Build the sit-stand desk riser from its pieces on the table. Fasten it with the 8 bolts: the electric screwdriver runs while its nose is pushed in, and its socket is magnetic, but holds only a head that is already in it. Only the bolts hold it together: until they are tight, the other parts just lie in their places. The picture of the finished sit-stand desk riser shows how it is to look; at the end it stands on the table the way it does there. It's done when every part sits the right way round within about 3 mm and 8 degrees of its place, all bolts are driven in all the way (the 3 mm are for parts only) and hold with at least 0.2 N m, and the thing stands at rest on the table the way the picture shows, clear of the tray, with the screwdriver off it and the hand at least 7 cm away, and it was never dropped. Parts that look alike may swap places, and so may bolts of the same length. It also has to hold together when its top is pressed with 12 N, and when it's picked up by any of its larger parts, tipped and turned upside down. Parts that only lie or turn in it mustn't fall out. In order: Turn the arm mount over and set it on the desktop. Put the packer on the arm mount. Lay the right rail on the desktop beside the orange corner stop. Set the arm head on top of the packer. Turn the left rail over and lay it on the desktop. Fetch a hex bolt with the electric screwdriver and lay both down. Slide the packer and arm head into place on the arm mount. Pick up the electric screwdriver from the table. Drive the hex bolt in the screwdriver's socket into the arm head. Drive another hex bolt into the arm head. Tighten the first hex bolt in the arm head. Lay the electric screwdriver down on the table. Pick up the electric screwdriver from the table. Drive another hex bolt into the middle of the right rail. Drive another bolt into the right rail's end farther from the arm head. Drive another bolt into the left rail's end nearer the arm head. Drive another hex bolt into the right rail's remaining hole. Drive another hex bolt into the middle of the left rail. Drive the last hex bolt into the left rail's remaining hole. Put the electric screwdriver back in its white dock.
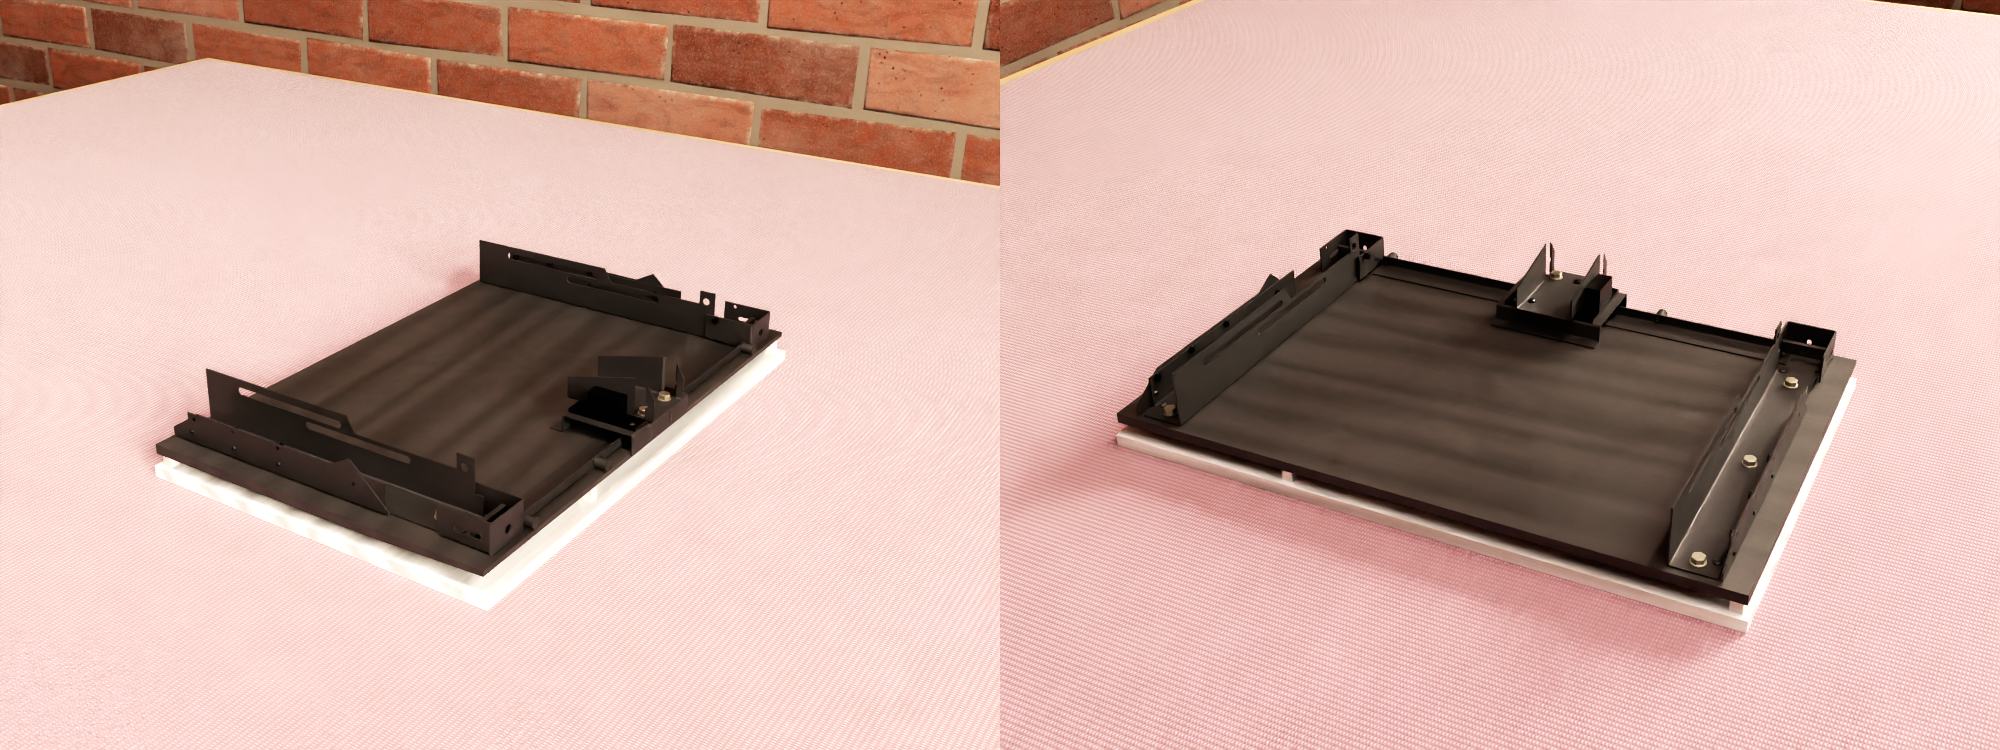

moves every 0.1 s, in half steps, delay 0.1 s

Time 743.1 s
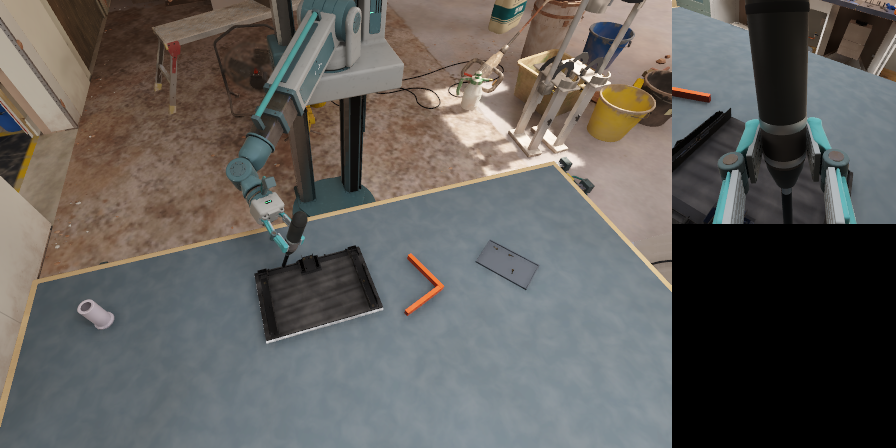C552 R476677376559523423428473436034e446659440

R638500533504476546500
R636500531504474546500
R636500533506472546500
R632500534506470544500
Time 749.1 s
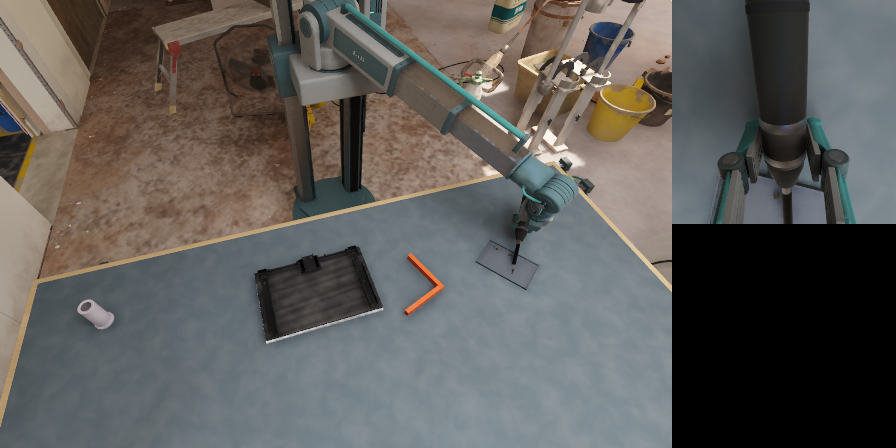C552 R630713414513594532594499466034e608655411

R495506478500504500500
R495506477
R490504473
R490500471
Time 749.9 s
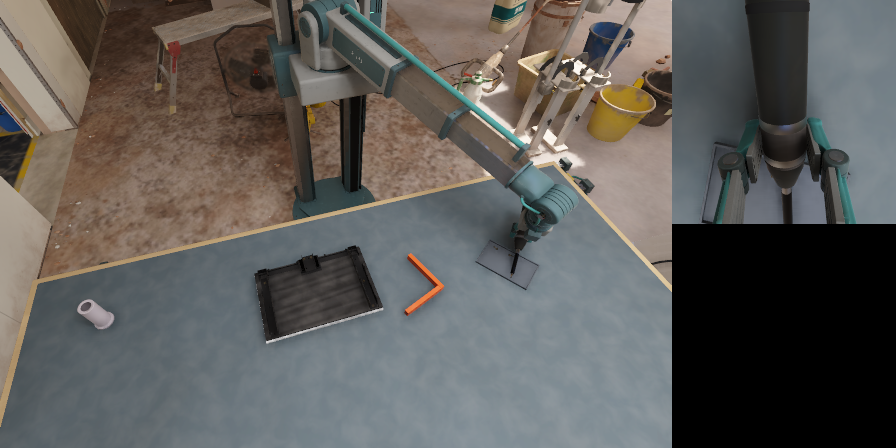C552 R628714406514594532593499464034e606656404

R443496510500450500500
R433496509500440500500
R428496506500434500500
R429496498500432500500
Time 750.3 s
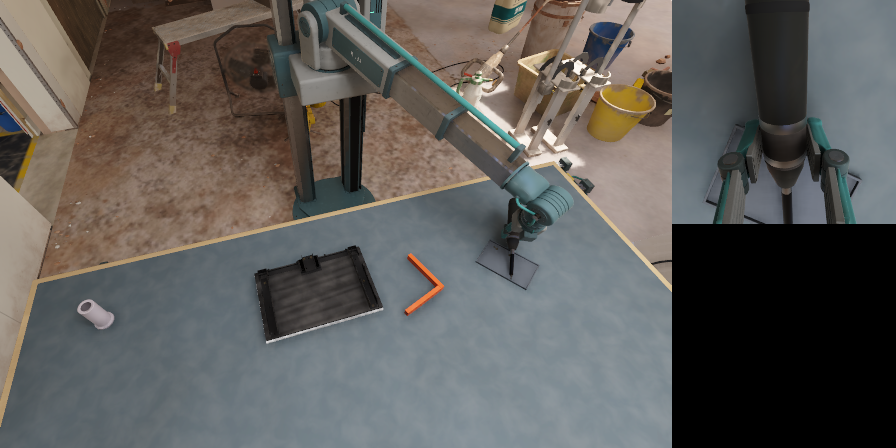C552 R618714407505594535600498491034e601656404

R430498494500432502500
R446498487500440502500
R465500483500454502500
R489500479500470500500
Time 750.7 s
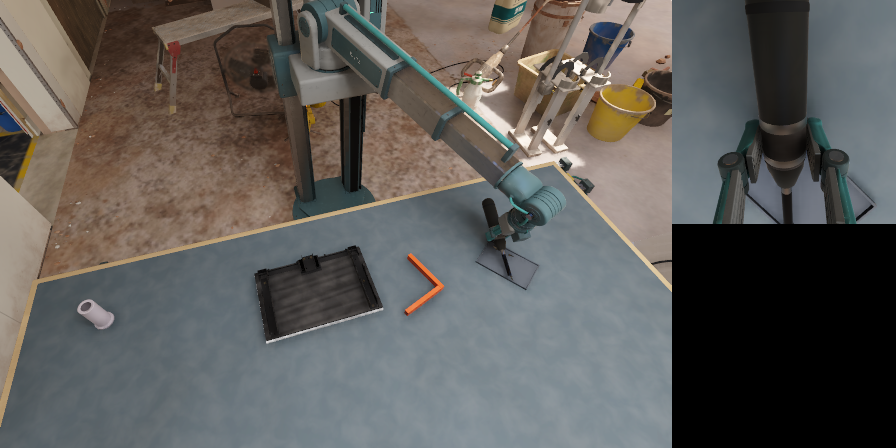C552 R607714405494594534598498522034e599656403

R511500476
R525498474
R531496473
R529496478
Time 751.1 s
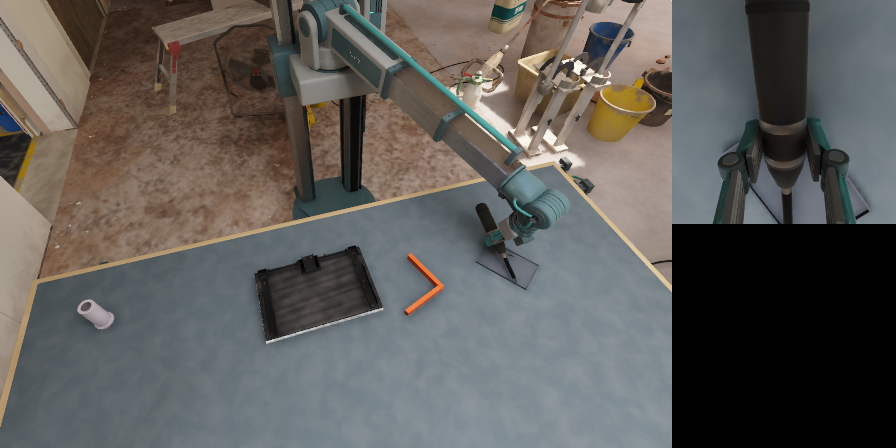C552 R608714401489594533594498535034e603656400

R522496483
hold
R507498495
hold
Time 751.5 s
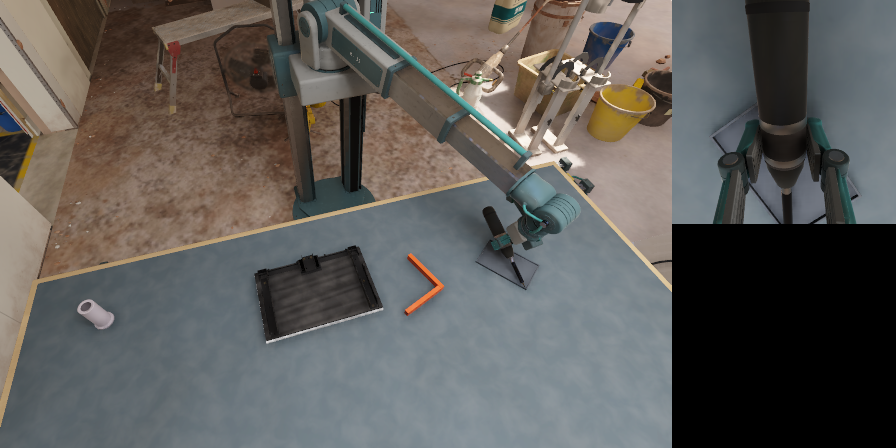C552 R611714398489594533594498535034e605656398

hold
hold
hold
hold
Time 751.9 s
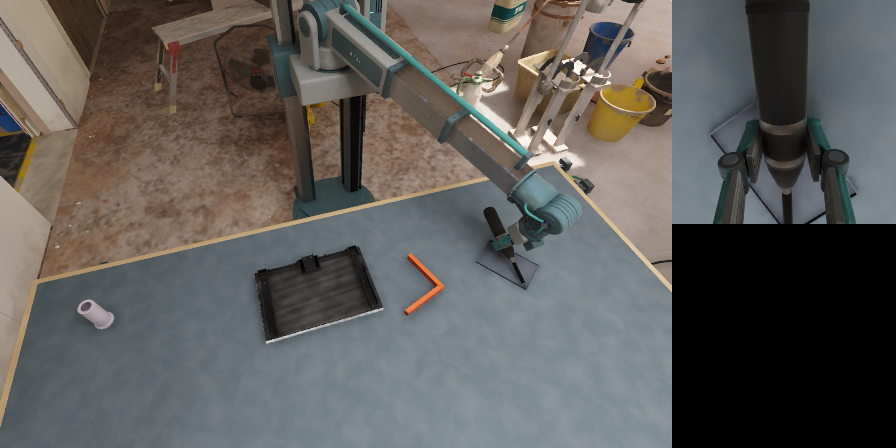C552 R611714398489594533594498535034e606656397

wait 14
R500498498
R499498496
R495500493500494500500
R486502490498486498500
R476504485494474497500
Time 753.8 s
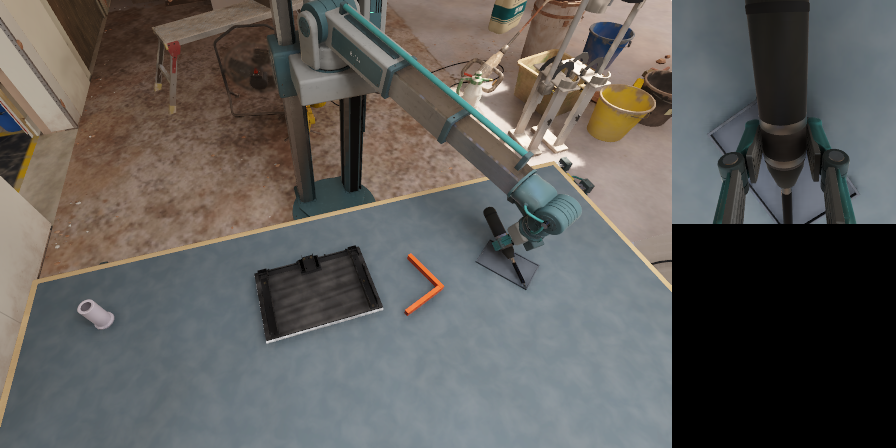C552 R611714398489594533594498535034e606656397

R465506481491464495500
R460508477489458495500
R458510474488454498500
R469508480480460513500
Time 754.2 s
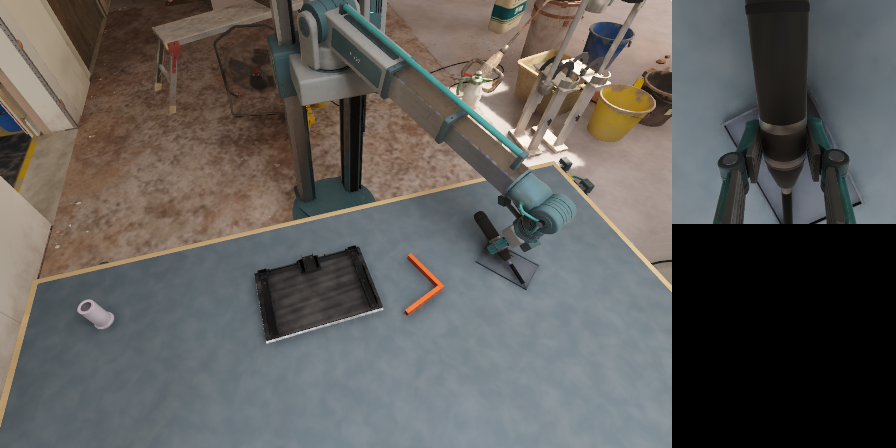C552 R606715396486595528586498550034e603656398

R482504486470468532500
R495502495462474548500
R502500498457478553500
R503500495467484541500
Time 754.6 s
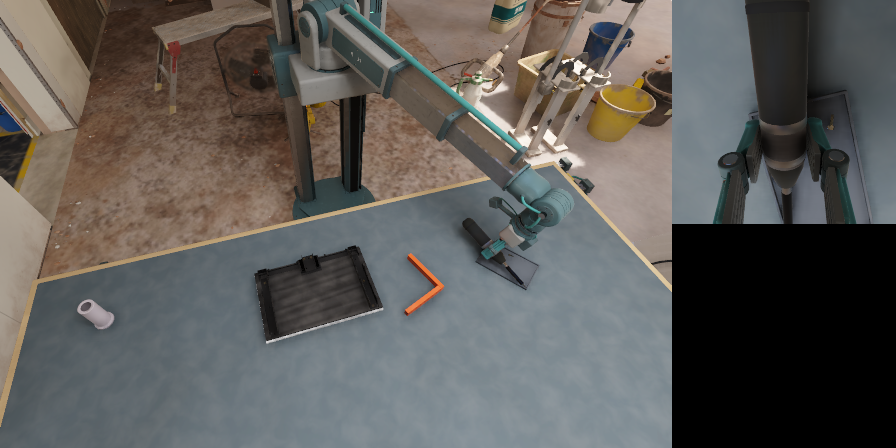C552 R602716393470595512574515565034e607658405

R501498496483492521500
R501498494505502493500
R501500494524510470500
R501500494536516455500
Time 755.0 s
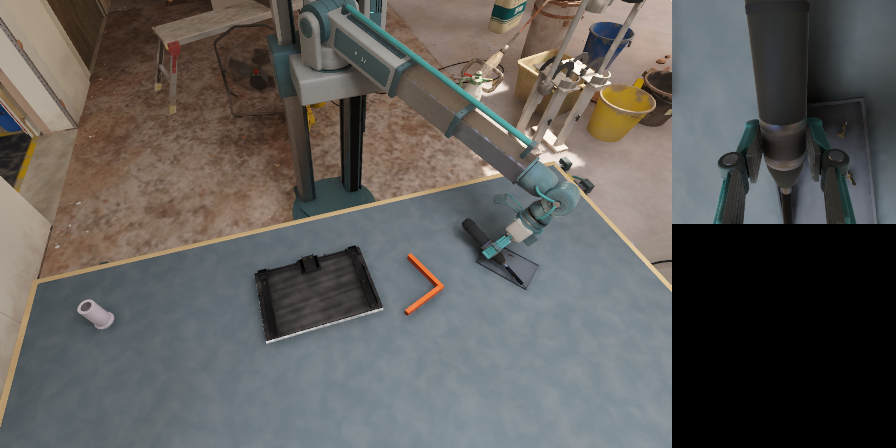C552 R602716393456590498566534567034e614660412

R501500496541520448500
R499502496545522443500
R499502496545522443500
R499502496547522443500
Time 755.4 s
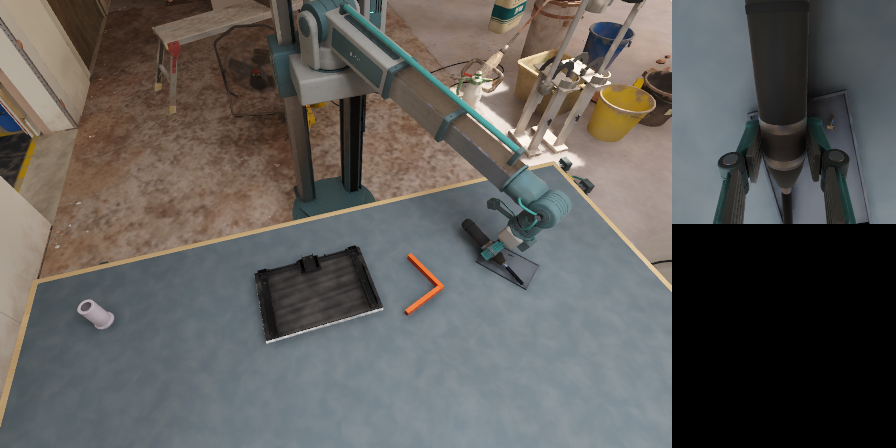C552 R602717393481596520577502564034e601657401

R499500496547522445500
R501500496541520450500
R499498496537516458500
R498496502526510472500
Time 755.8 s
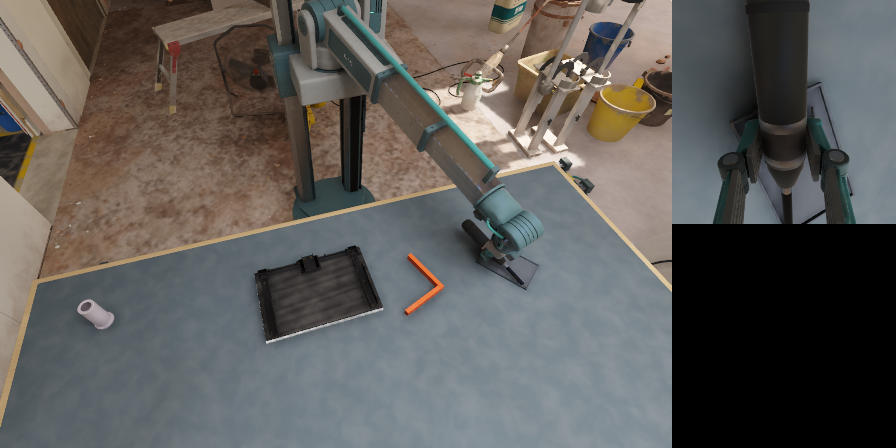C552 R602718393514590542577464552034e585660389

R495494507
R492490513503500506500
R490484516491494523500
R492480515483488539500
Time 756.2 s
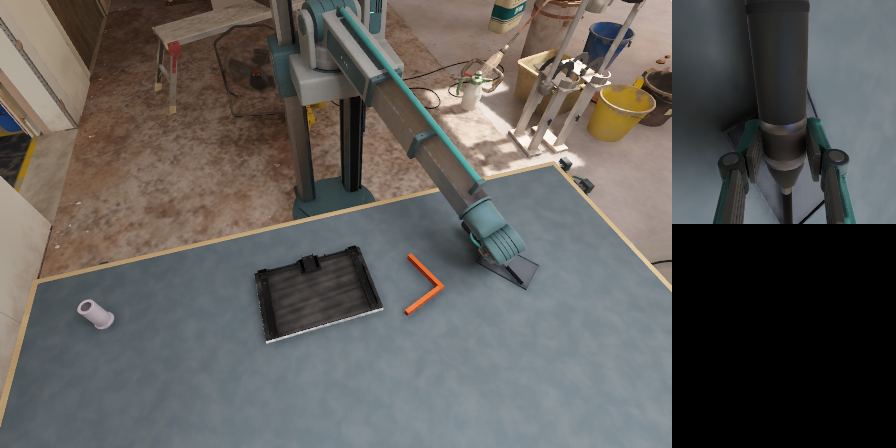C552 R602718394526583550575450544034e578664386

R492478513478484547500
R493480511480484545500
R495480507483486537500
R496486503489492524500
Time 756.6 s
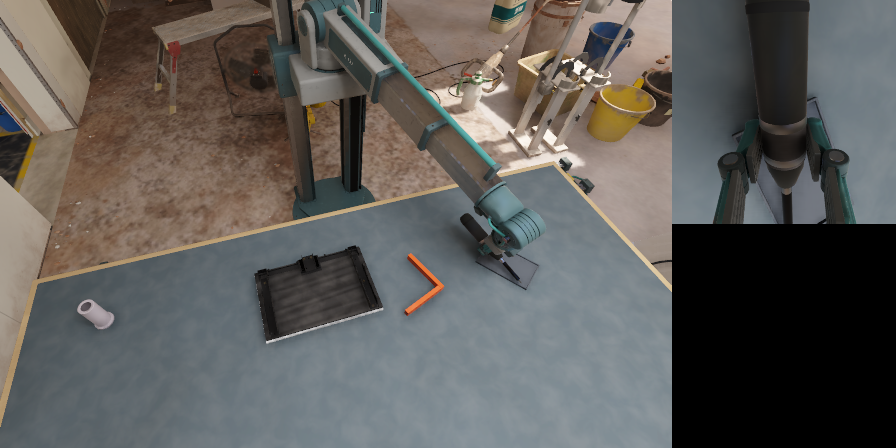C552 R600715396503591542580472553034e588657392

R498492502494496513500
hold
hold
hold
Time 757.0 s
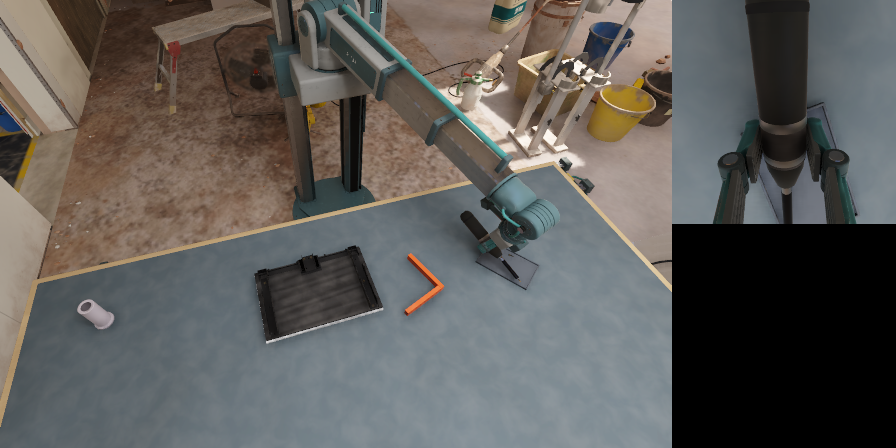C552 R599713396492592538580483557034e593655395

hold
hold
hold
hold
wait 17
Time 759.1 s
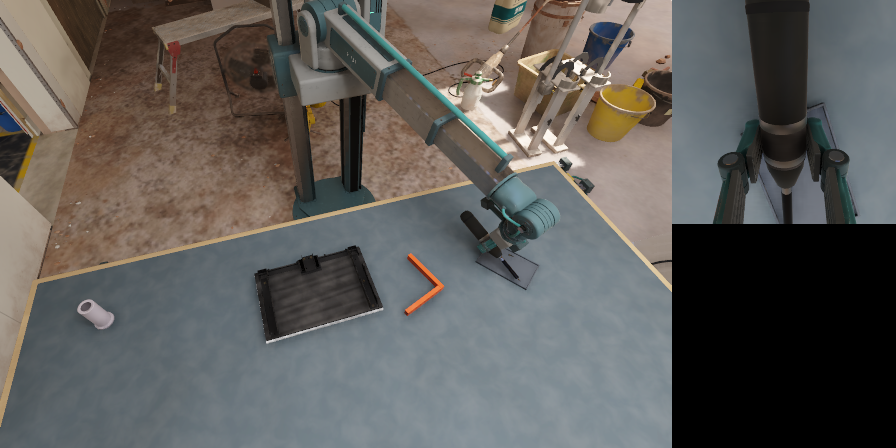C552 R599713396492592537580483558034e593655395

hold
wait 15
R500496500
R497480505
R491458509
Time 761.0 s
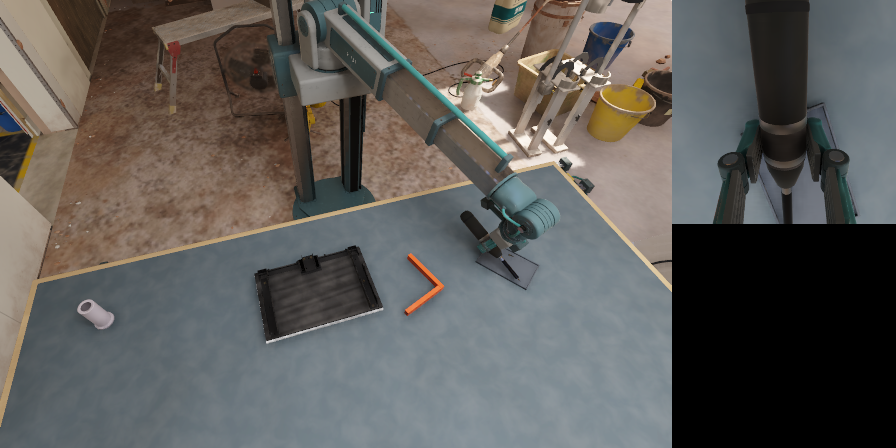C552 R599713396492592537580483558034e593655395

R469440512499490508500
R441436510497478519500
R410442505494464531500
R389452499493454539500
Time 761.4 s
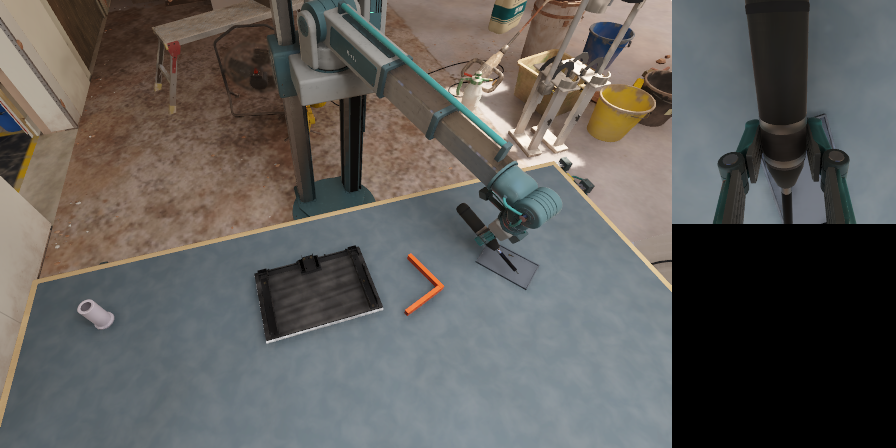C552 R594705397485592535577488563034e592649397

R378458495494448545500
R372462492497446549500
R369462490499446551500
R367460486501448552500
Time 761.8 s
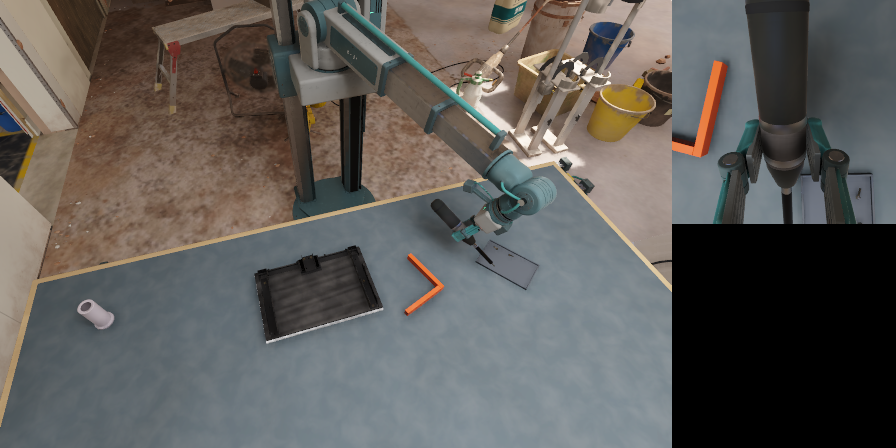C552 R572697395453585523554508584034e589646403

R367458484502450554500
R367456486504450556500
R369456486506452558500
R373456488510454559500
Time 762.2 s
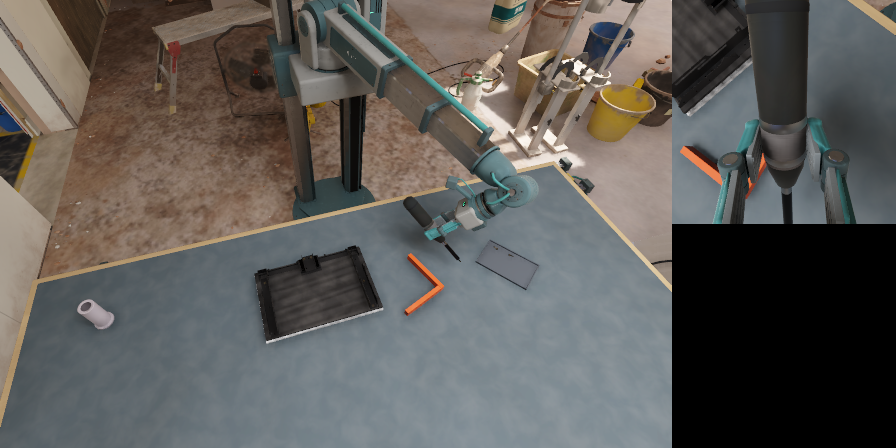C552 R554691393429570510530517594034e585648408

R375456487510456559500
R377456487513458561500
R375456489513460563500
R376456491515462563500
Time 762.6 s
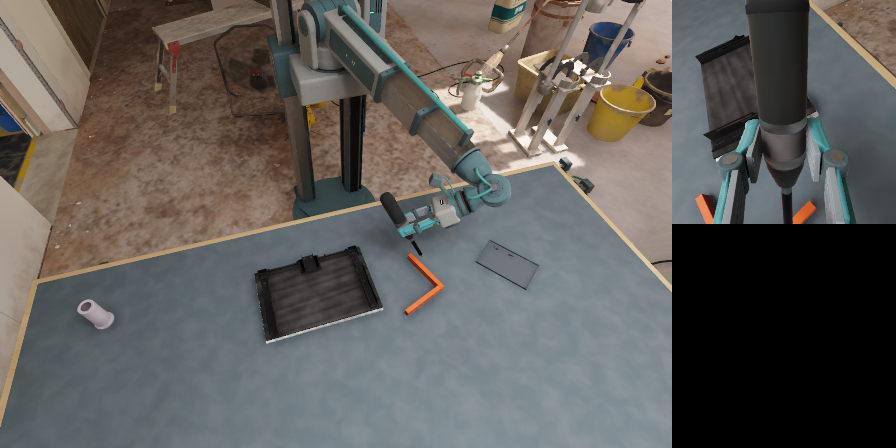C552 R535684390411544494501517599034e576654415

R374458492515464565500
R376460491515468565500
R392478493514474557500
R419502495510482545500
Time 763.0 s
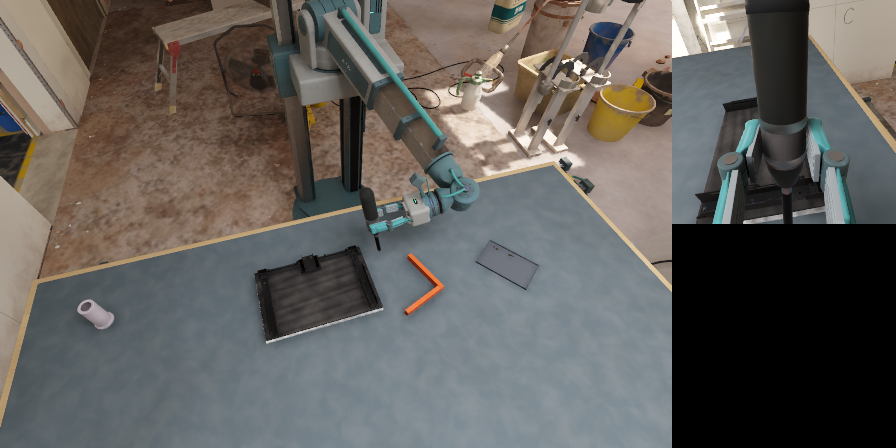C552 R517677388403514479479505598034e563663422

R449522497506488527500
R473532498
R490526499
hold
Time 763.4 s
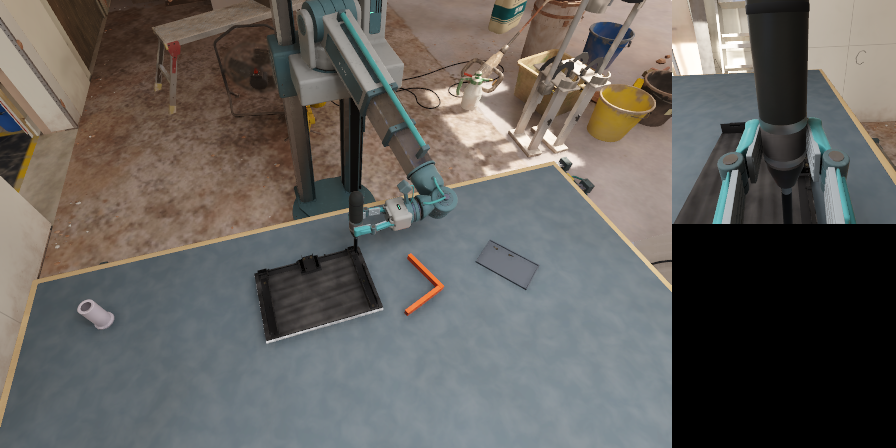C552 R509680387404500473473498596034e554672426

R500506500500500502500
hold
hold
R500498500500500500500
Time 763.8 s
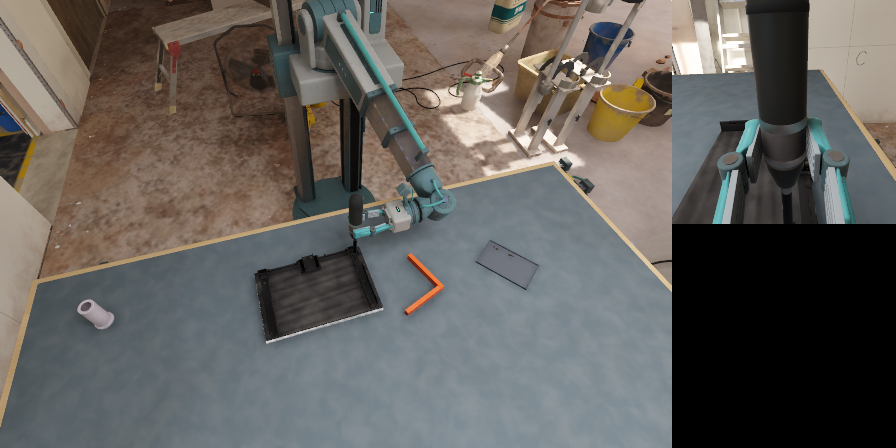C552 R509681387404499472472498596034e554674426

hold
hold
hold
hold
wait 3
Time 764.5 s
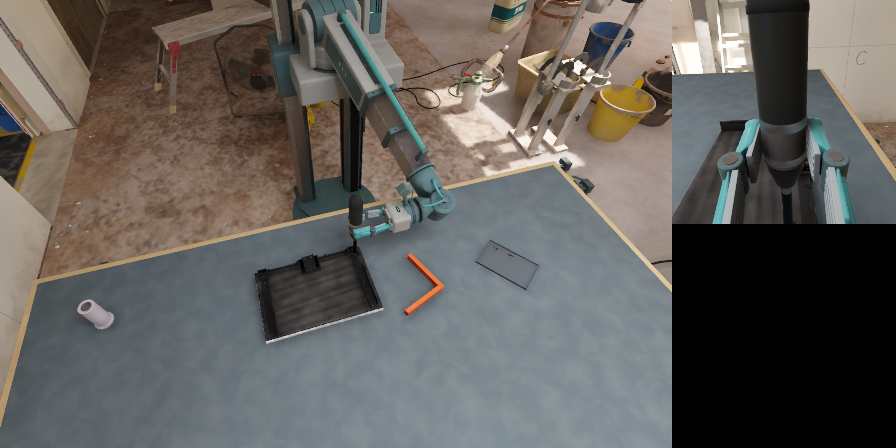C552 R509681387404499472472498596034e554674426

hold
hold
hold
hold
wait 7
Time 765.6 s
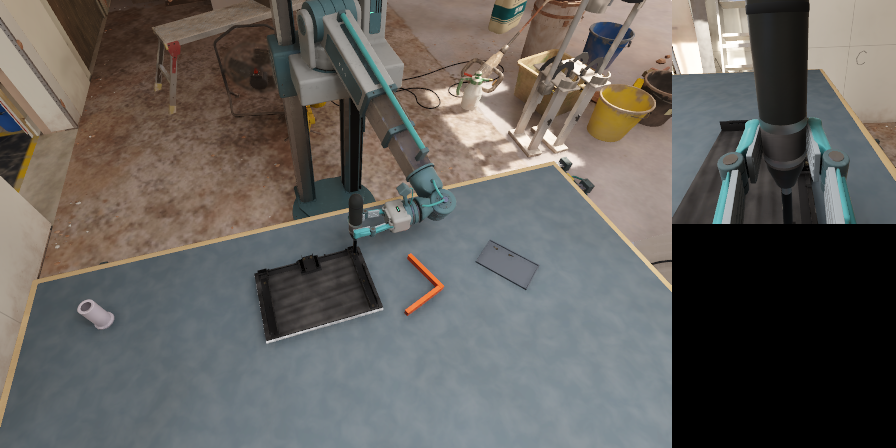C552 R509681387404499472472498596034e554674426

hold
hold
hold
hold
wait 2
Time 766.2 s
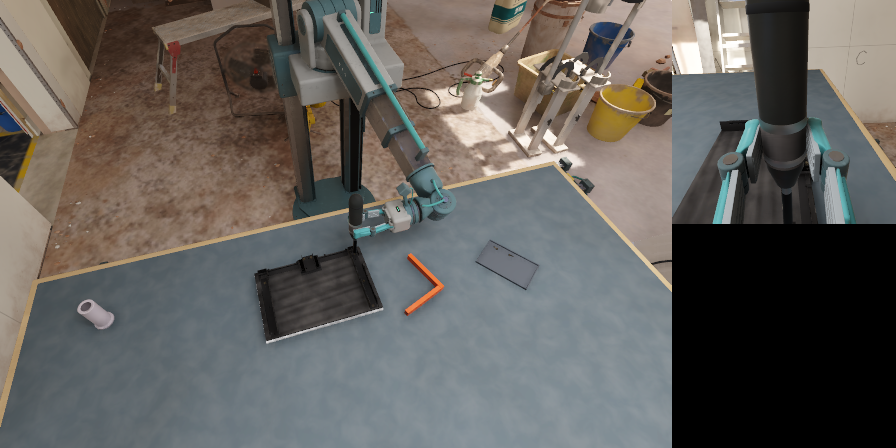C552 R509681387404499472472498596034e554674426

hold
hold
hold
hold
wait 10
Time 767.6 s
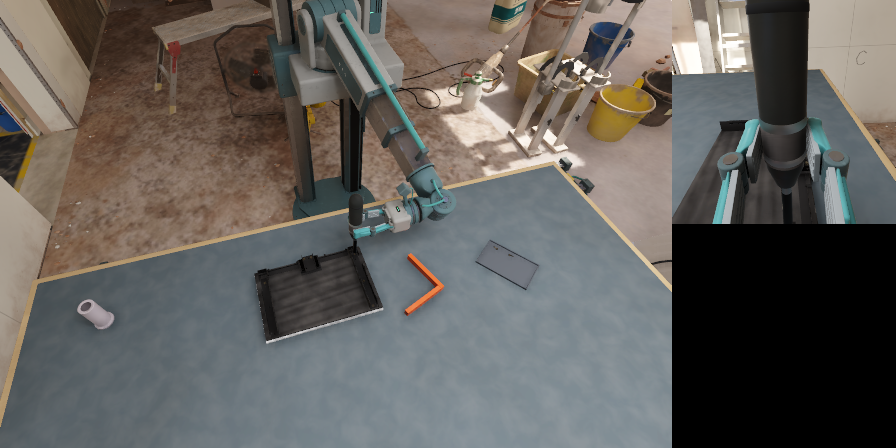C552 R509681387404499472472498596034e554674426

hold
hold
hold
hold
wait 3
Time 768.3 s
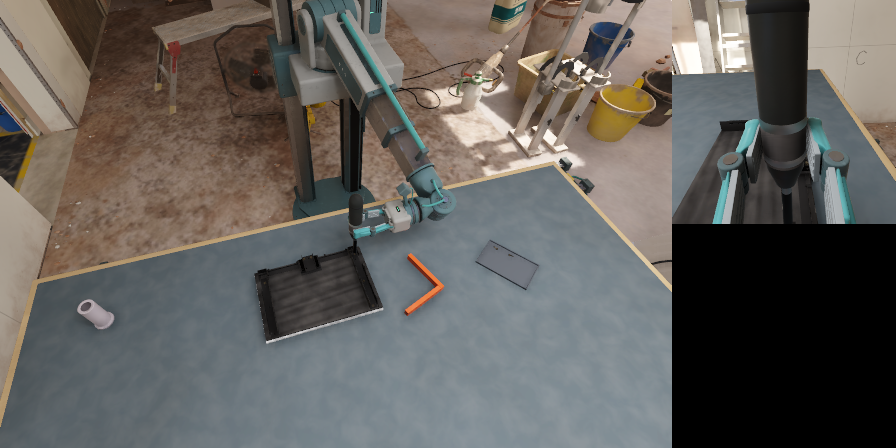C552 R509681387404499472472498596034e554674426

R500500500
R502508500
R506516499
R504520499
R502518500
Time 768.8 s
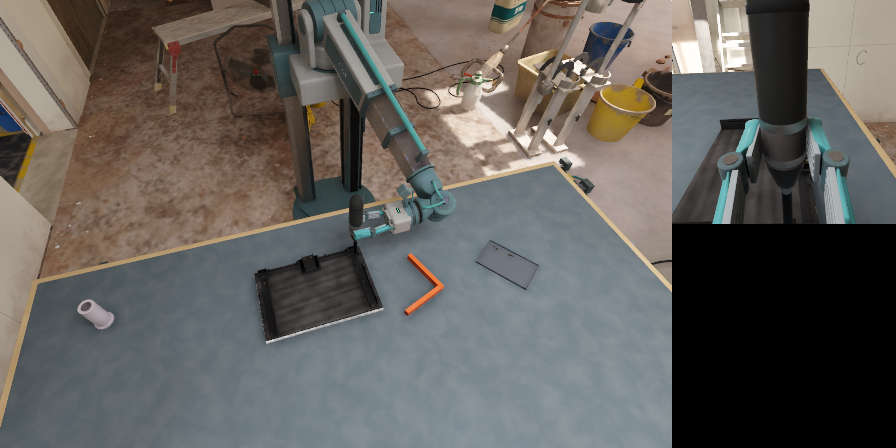C552 R509683387404499472472498596034e554675426

R500512500
hold
hold
hold
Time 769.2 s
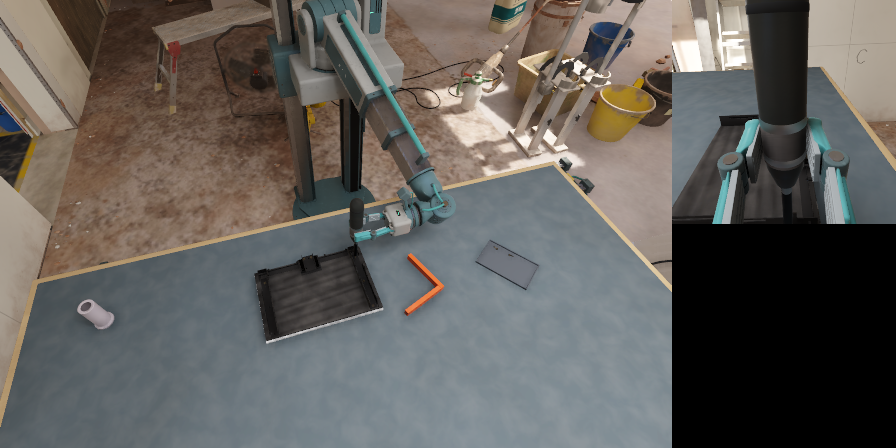C552 R510685387404499472472498596034e554678426

hold
hold
hold
hold
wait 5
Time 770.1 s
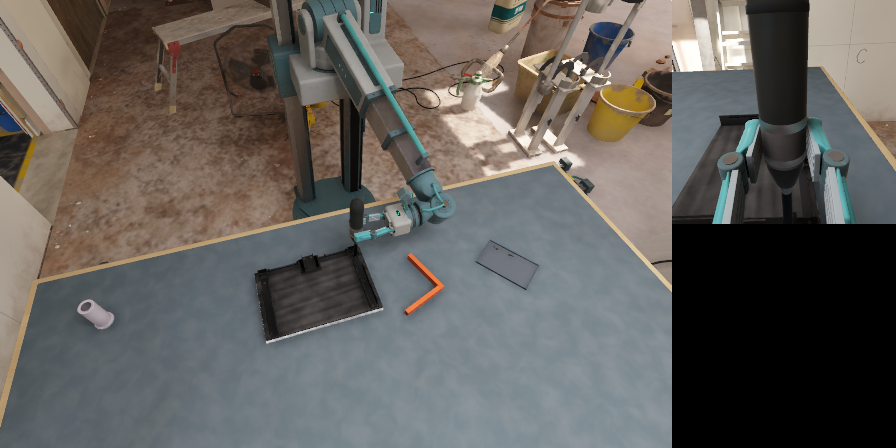C552 R510685387404499472472498596034e554678426

hold
hold
hold
hold
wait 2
